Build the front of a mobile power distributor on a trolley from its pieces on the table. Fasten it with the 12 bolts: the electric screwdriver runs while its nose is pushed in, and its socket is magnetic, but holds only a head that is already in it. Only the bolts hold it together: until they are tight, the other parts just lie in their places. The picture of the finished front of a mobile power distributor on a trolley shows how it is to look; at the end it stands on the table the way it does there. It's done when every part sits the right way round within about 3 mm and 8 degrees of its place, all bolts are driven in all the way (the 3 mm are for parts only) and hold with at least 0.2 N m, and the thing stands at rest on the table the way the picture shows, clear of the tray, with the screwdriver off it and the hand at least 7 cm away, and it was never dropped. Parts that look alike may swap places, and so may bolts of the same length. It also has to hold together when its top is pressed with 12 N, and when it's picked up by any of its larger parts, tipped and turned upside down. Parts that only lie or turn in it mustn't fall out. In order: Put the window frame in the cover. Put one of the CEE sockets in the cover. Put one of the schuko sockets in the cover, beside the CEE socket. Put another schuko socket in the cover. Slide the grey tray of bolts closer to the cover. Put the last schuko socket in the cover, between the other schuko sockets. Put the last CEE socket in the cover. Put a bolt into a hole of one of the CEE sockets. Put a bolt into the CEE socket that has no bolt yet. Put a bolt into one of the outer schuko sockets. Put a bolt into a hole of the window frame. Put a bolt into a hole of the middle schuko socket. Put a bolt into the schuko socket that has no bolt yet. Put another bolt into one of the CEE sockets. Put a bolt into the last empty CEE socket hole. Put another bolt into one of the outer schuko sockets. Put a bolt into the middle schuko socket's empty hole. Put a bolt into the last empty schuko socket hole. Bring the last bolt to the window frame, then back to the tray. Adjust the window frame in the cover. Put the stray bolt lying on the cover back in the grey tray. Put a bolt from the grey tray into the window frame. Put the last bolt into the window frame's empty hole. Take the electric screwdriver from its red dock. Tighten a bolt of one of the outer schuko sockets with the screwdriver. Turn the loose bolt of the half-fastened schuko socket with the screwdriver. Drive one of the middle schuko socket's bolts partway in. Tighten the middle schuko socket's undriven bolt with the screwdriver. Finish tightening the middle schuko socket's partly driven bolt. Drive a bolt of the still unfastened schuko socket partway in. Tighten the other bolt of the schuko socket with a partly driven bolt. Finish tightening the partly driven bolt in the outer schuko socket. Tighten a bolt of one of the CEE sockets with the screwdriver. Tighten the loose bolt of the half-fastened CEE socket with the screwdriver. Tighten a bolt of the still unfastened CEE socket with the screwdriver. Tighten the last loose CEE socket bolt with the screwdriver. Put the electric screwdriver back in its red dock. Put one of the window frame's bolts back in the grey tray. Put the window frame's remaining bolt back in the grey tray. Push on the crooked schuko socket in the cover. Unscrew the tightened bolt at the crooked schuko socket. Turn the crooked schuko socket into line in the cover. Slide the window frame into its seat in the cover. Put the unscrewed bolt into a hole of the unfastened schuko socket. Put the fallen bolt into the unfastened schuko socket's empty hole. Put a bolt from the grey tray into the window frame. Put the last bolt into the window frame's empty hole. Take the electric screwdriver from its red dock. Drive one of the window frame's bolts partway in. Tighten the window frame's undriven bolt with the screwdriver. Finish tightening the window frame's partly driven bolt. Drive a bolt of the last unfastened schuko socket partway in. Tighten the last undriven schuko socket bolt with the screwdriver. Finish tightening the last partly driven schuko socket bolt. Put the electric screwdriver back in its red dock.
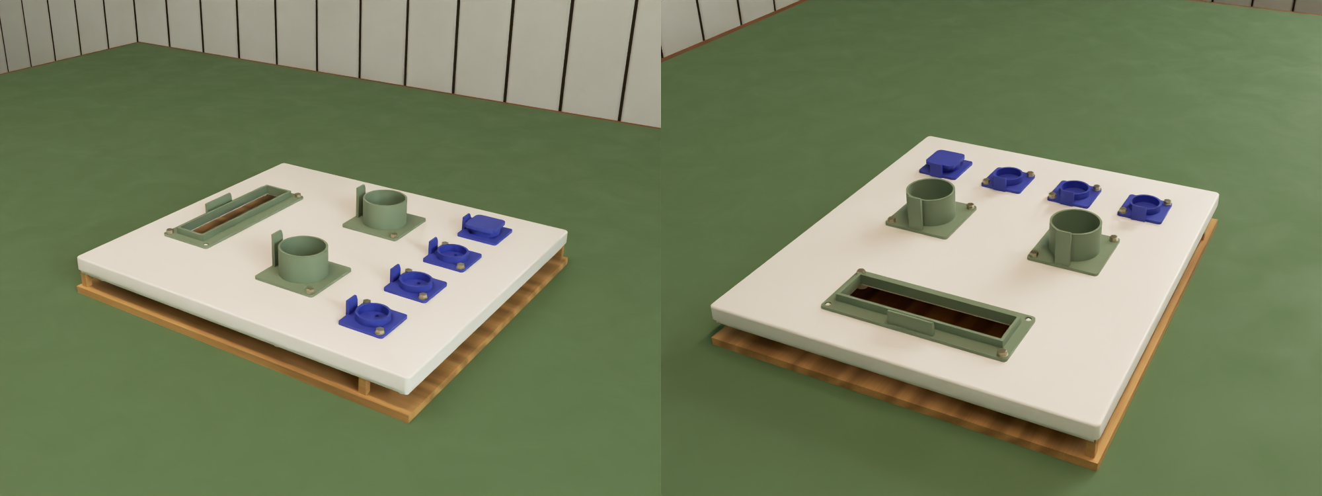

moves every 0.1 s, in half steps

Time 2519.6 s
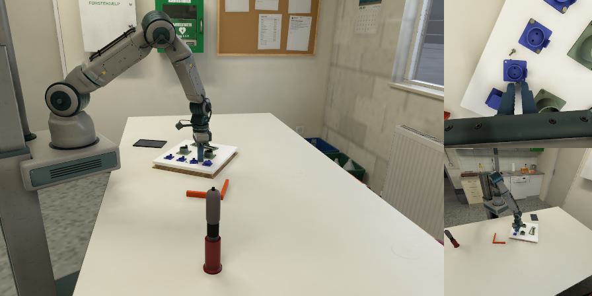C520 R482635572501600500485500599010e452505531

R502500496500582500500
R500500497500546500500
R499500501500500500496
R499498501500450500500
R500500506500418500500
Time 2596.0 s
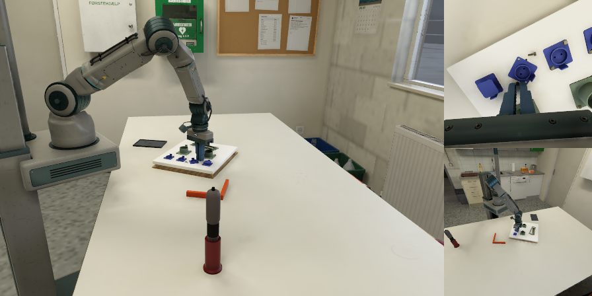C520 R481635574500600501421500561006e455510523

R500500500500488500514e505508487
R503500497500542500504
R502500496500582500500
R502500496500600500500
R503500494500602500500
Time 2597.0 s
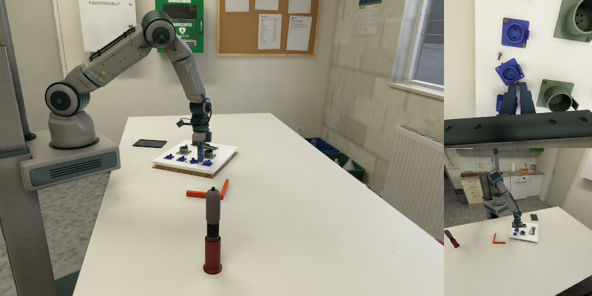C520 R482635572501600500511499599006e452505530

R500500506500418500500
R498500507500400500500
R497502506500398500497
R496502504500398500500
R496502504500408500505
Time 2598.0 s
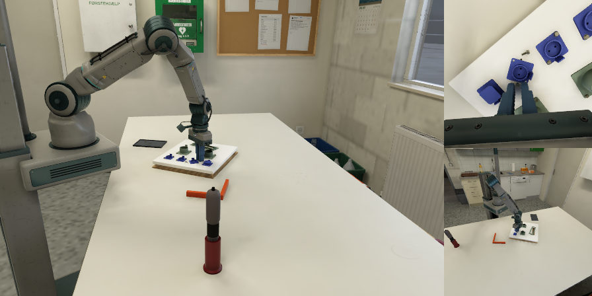C520 R481635573501600501447500585010e455509523

R505498493500602500500
R502500493500602500500
R500500494500592500500
R500500497500556500500
R501498499500512500496
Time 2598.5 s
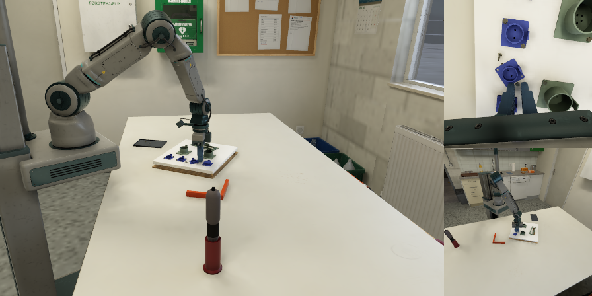C520 R482635572501600501515499599010e452505531

R500500503500458500500
R497500506500420500500
R498500507500402500500
R497500508500396500497
R495500507500396500505
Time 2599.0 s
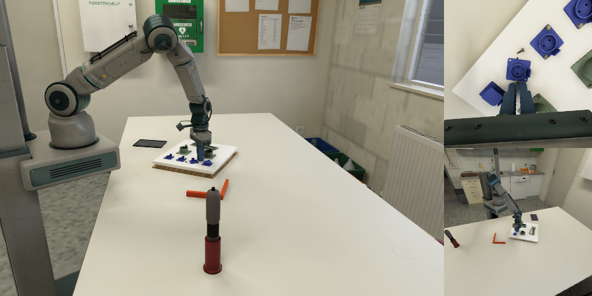C520 R481635573501600500444500583006e454508525

R497500506500406500500
R497500503501444501500
R500500500501488501514
R501500499500542500504
R503500497500582500500
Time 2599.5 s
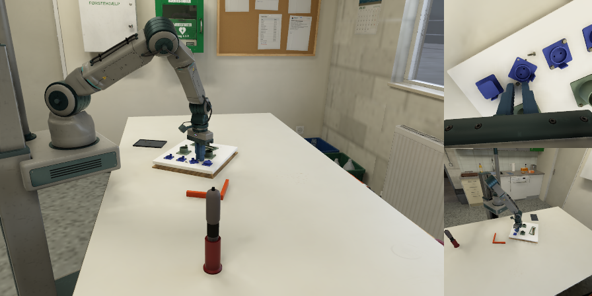C520 R481635573500600501433500574010e456510522

R503500497500600500500
R503500494500602500500
R502498493500602500500
R500498494499592499500
R500500497500556500500
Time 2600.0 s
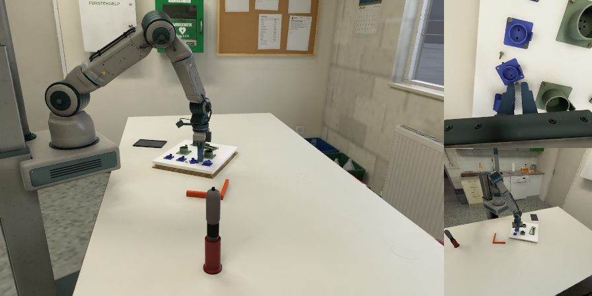C520 R481635572501600500512500599010e452505530

R500500500500512500496
R501500501500458500500
R500500506500418500500
R500500506500400500500
R498500504500398500497
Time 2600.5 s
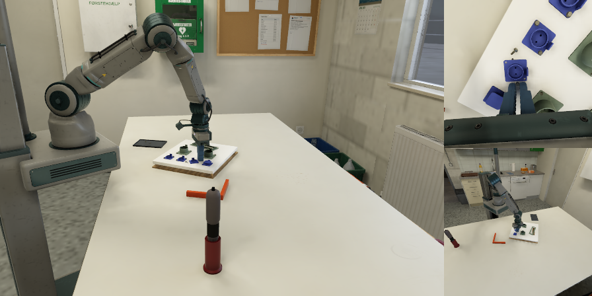C520 R481635573501600500460500592006e454507527

R497500503500398500500
R497500503500408500500
R499500501500444500505
R500500500500478500515
R500500500500496500504
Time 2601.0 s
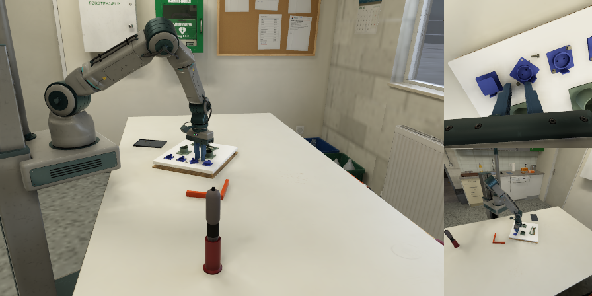C520 R481635573500600501419500558021e456511521

hold
hold
hold
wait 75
R501500499500512500500
R502500496500550500500
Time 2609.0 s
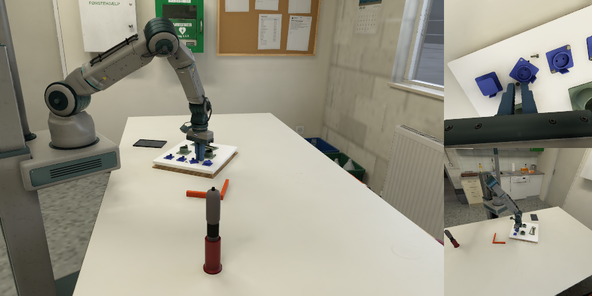C520 R481635573500600501421500561010e456511521

R502500496500584500500
R502498496500598500500
R503498497500600500500
R503500494500602500500
R503500494500590500500
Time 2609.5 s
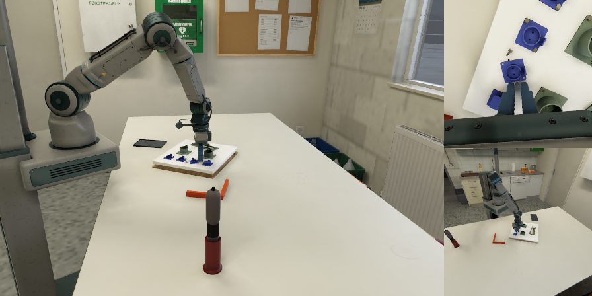C520 R481635573501600500492500600010e453506529

R502500496500554500500
R500498500499506499496
R499500501500452500500
R498500504500416500500
R497500506500400500500
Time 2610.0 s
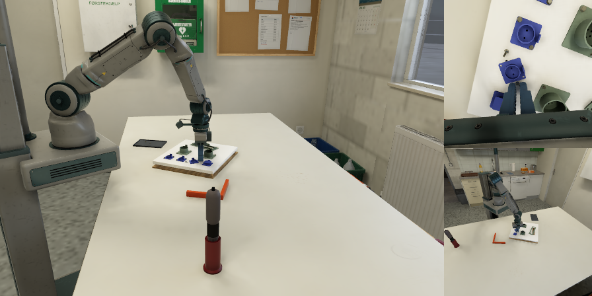C520 R482635573501600500485500599006e453506528

R497500506500398500497
R497500506500398500500
R496500504501410501500e513524464
R497500503501446501505
R500500500500494500514
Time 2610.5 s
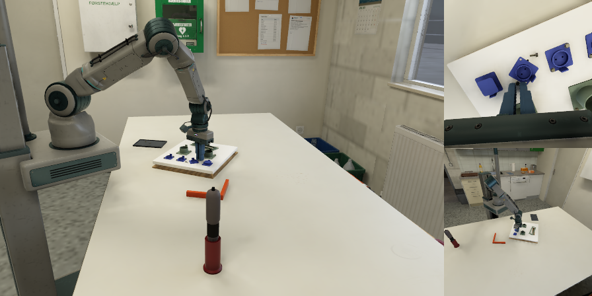C520 R481635574500600501420499560006e456511520

R501500499500546500504
R502500496500584500500
R503500494500600500500
R502500493500602500500
R502500493500602500500
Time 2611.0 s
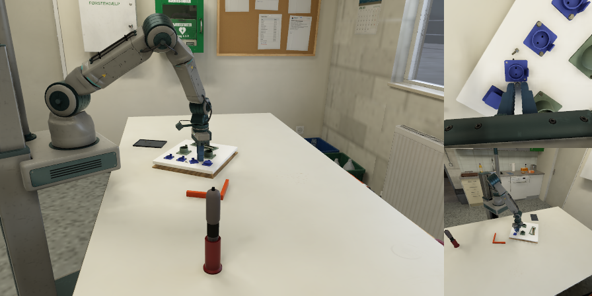C520 R481635573501600501474499597010e453507527

R500500494499590501500
R500498497499552501500
R500498500500506500496
R500500503500454500500
R500500506500416500500
